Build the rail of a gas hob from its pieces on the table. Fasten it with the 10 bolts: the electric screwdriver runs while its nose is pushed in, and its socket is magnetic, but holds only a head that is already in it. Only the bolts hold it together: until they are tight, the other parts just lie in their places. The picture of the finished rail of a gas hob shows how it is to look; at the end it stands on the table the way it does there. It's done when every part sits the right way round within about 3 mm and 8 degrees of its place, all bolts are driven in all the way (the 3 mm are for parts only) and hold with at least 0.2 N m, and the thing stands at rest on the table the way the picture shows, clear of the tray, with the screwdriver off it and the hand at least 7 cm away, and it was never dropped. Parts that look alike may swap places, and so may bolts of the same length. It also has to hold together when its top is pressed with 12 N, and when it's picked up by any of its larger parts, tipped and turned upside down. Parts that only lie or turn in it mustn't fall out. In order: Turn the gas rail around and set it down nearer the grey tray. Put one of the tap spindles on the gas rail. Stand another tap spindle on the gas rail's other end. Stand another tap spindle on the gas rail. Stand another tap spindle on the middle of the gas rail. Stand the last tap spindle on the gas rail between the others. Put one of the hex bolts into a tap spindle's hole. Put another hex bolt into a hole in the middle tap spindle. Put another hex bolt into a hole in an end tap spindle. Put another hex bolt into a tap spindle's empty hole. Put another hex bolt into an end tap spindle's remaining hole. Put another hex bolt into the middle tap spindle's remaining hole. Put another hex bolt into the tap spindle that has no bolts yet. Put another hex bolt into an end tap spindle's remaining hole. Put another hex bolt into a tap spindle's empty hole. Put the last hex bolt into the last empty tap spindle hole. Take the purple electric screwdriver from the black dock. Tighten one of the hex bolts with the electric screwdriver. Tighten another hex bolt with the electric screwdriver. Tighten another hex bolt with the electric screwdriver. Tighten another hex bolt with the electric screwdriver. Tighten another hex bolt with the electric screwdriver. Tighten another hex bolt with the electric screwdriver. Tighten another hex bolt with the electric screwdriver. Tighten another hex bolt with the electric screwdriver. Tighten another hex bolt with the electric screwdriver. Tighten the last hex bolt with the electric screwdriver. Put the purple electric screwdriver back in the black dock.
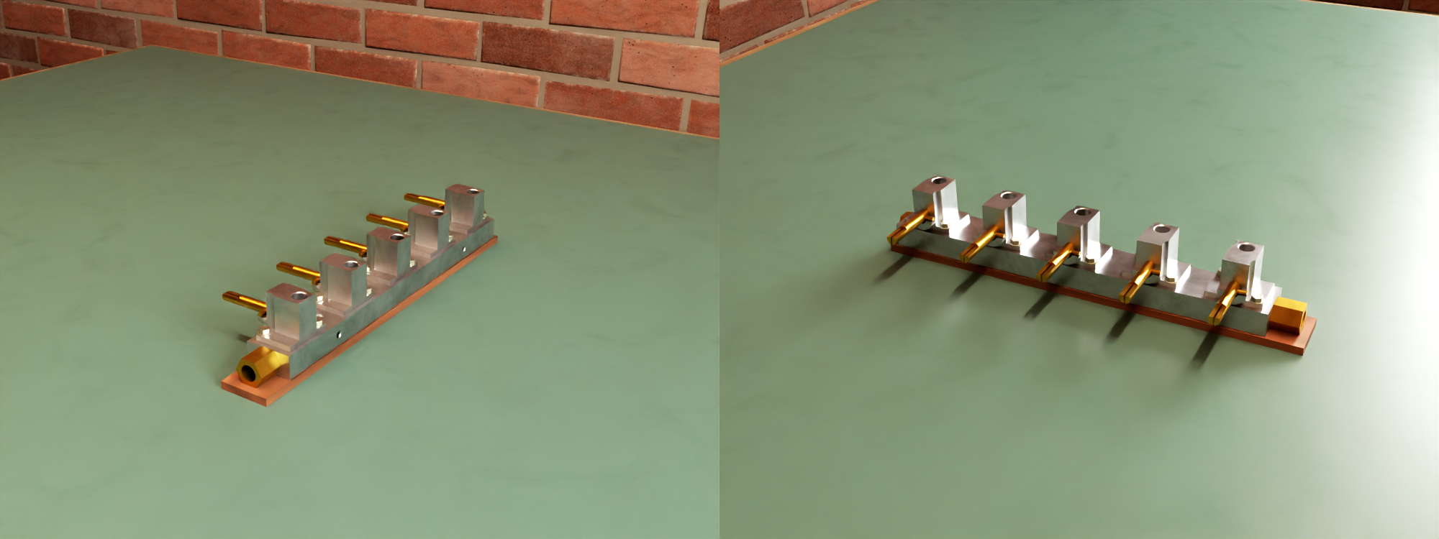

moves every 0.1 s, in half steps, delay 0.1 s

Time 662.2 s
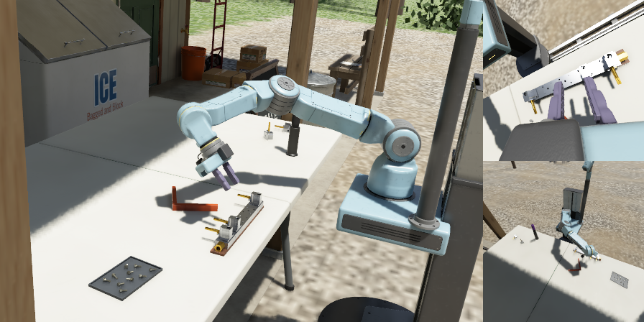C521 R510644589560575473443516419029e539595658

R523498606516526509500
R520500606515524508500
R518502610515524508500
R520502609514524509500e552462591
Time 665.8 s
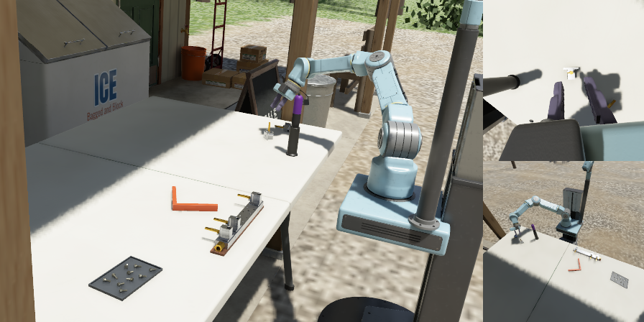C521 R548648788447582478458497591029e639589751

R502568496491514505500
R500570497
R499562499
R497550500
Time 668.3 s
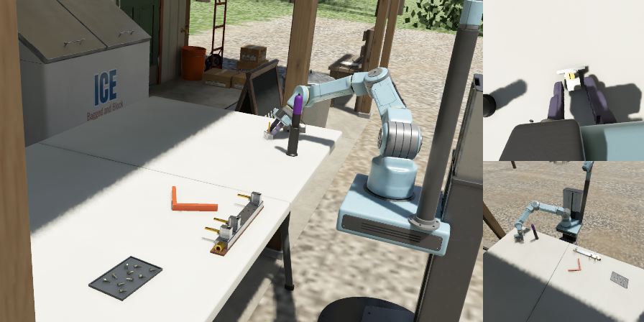C521 R546672787442579479466501594029e639602755

R494514500
R496512504
R497508505
hold
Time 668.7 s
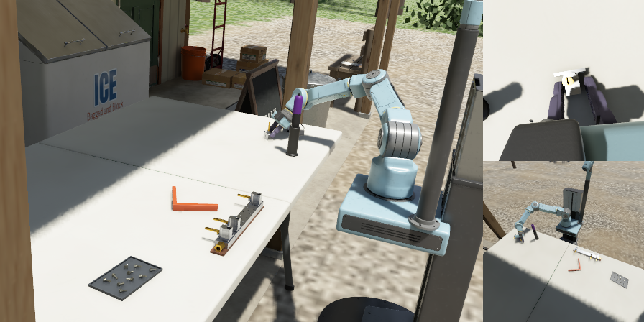C521 R545675787442579479466501594029e638604756

hold
R500498500500500500471
hold
hold
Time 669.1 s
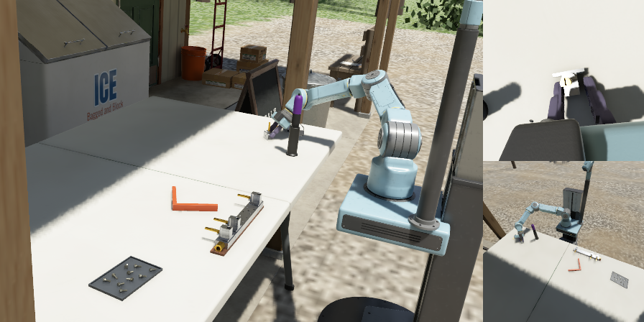C521 R545675787442579479466501594022e637605756

hold
hold
hold
hold
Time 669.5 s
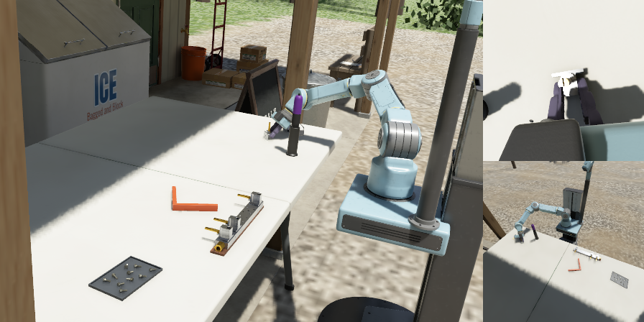C521 R545675787442579479466501594019e637605756

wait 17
R500498500
R500484497
R500468494
R498452486502500496500e502462490
R494442478500502492500
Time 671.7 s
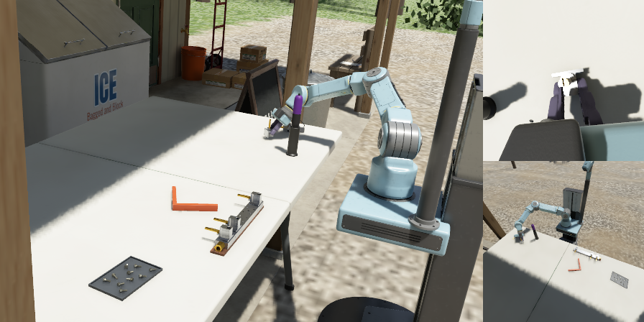C521 R545670786442579479467501594019e638602755

R492438467499504487500
R492440461499504484500
R494440460501504483500
R494438457501504483500
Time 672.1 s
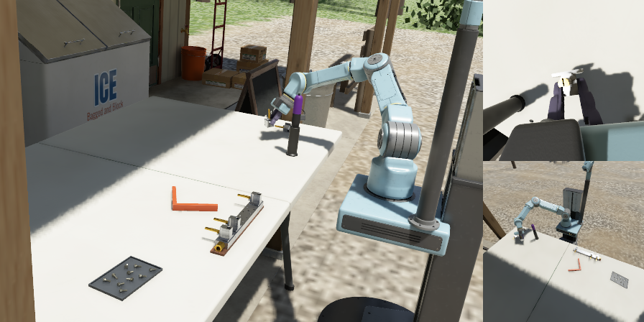C521 R543657779450584481469504595019e635589751

R494440454499504484500
R494438454500504482500
R494434454500504482500
R493432453501504483500e475440458
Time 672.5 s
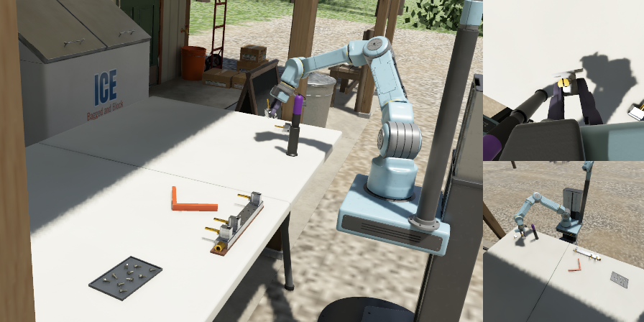C521 R542644770461590482473507596019e630573743

R493430453502504482500
R491426449501504480500
R492424446501506480500
R493426447501506480500
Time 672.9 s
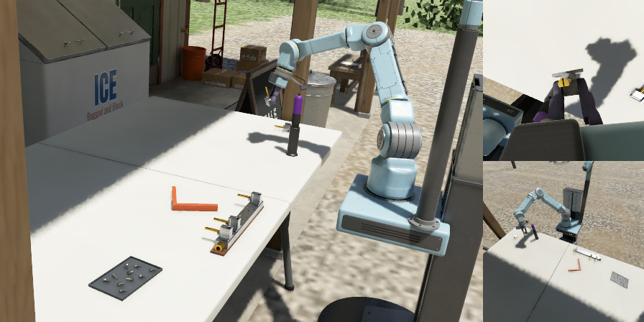C521 R540628759473595485478509597019e625559732

R492428440503506479500
R491432433503506479500e475456445
R490440423502506482500
R490454415501508483500
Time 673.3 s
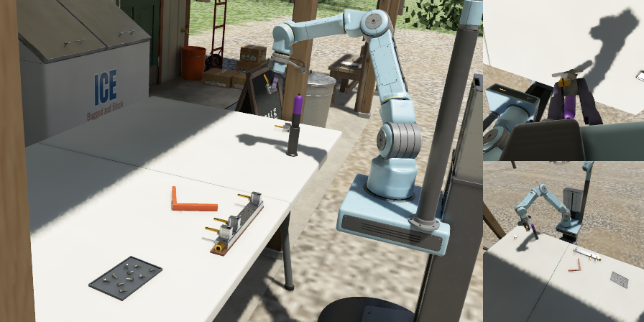C521 R539613745487598488485510598019e619548719

R485468403499508484500
R483482397499506487500
R481492396499506490500e484480458
R482498393499506493500
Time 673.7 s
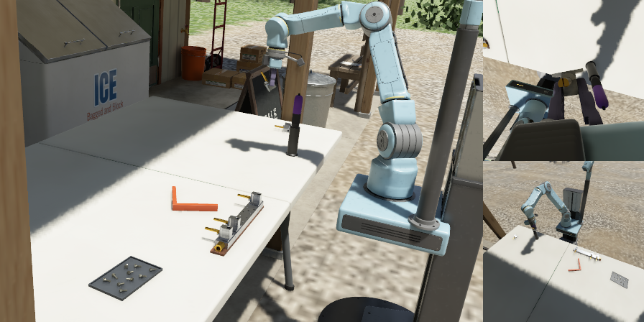C521 R536607724496599488491511599019e614541707

R482500393499508493500
R483498391499508493500
R483498391498506491500
R484498396499506490500
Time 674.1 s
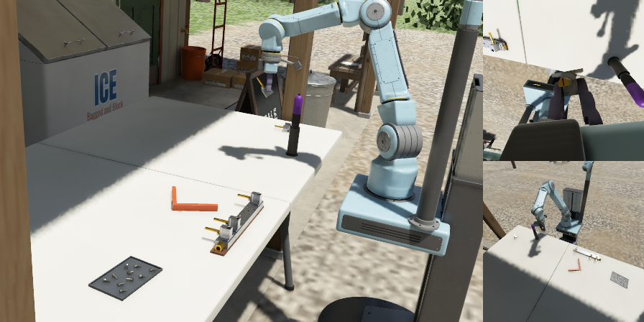C521 R532607700501599488497512599019e610537698

R483500397500508492500e473496473
R484500396499508493500
R484502396499506493500
R483500394500506492500
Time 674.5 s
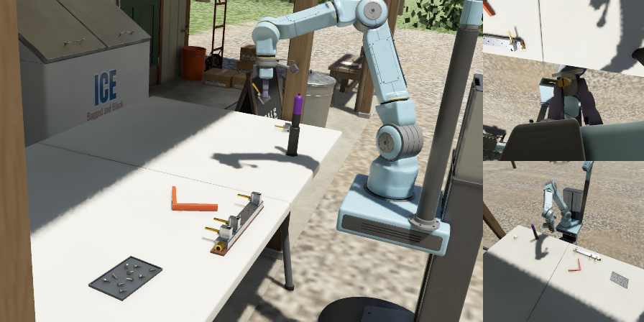C521 R529607678507599487504513599019e604536691

R483498394500506492500
R481498396499508493500
R484500393499508493500e453514475
R489502395499506490500
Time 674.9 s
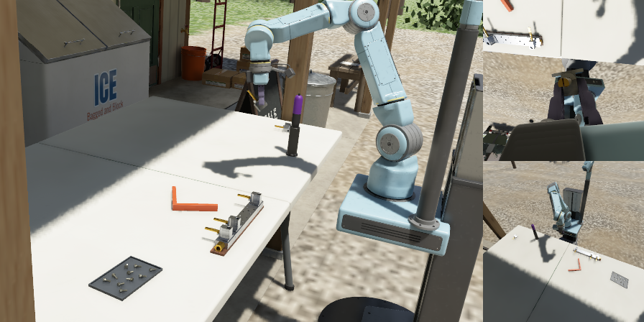C521 R525607655513598487510512599019e596537684

R487514399499506487500
R484526401499508484500
R485542409497508479500
R486554416496508477500
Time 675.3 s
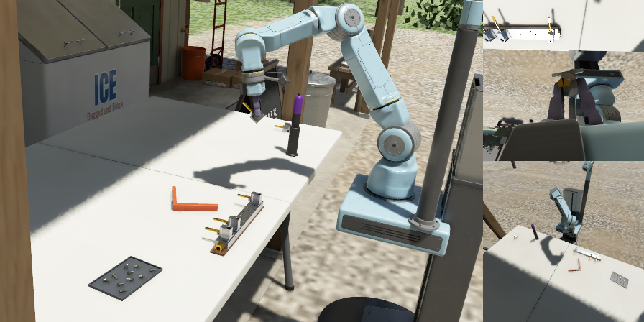C521 R522611633523596486516510598019e583542678

R487566426494508476500
R489572434494506473500e420568483
R490574441494506473500
R490570441496506474500
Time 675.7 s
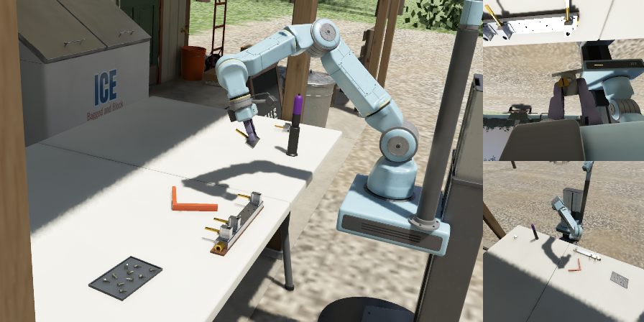C521 R519626617540589481523510597019e565555672

R492568440496506474500
R489568443497506476500
R490568444497506476500
R490566444497504476500
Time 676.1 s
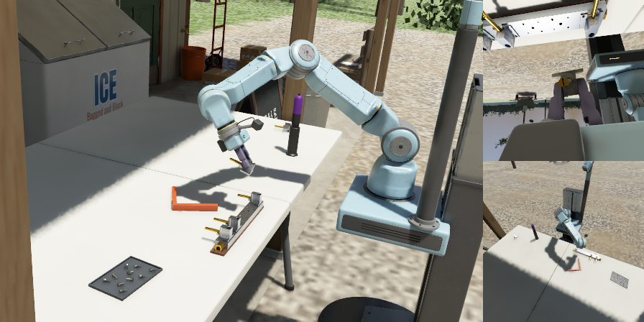C521 R517641604556580477529507595019e551571665

R490564447497504476500e454588461
R493562450498504477500
R495558456498504480500
R496550460498504483500
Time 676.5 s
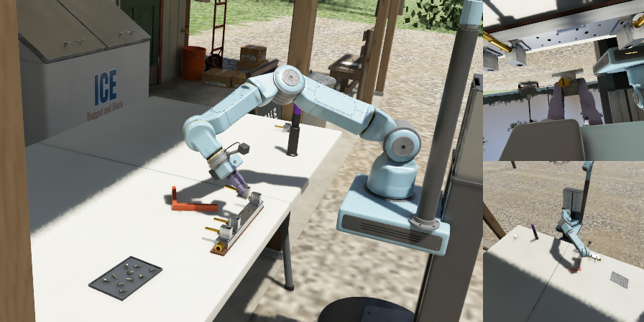C521 R516654593569568474533503594019e541589655

R497540476498504486500
R498534486
R497526494500500497500
R499520499
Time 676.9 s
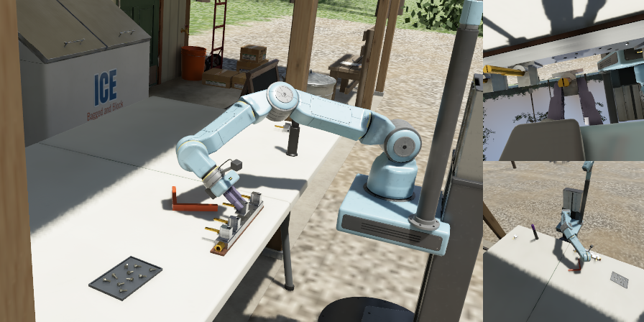C521 R515663588574562472535501594019e537601649

R500516500
R501512501
hold
R500502500
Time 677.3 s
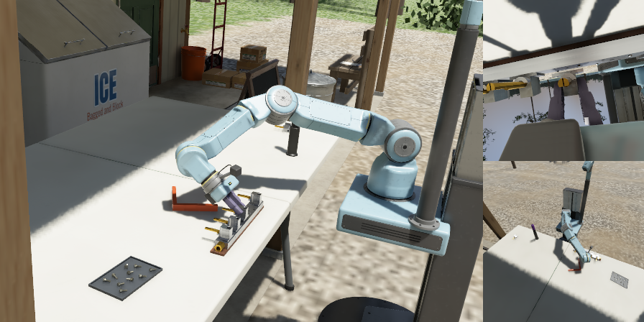C521 R515666588574562472535501594019e537604648

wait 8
R500502500
R500506500500502500500
R500510500
hold
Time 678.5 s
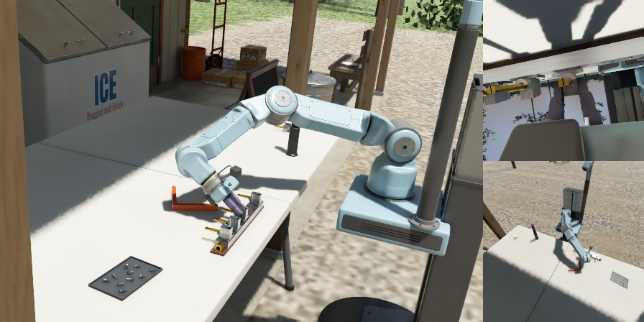C521 R515667588574562472535501594019e537604649

hold
hold
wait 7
R500502500500500500515
R500502500500500500510
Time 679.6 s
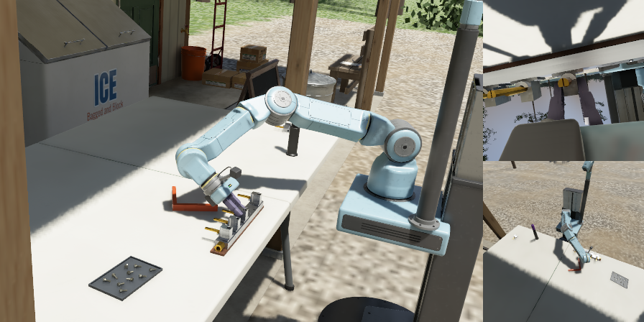C521 R515668588574562472536500593019e537604649

hold
hold
R499500499
R499500496
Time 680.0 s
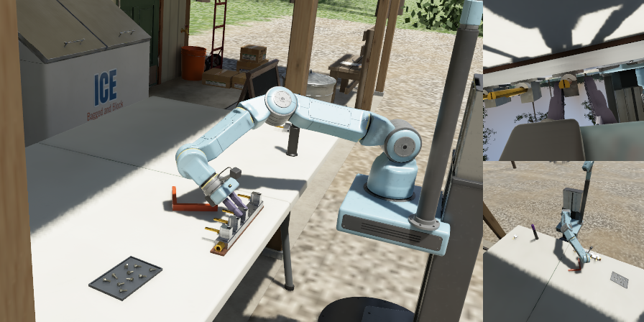C521 R515668588574562472536500593029e537604649

R497500494
R499500496
hold
hold
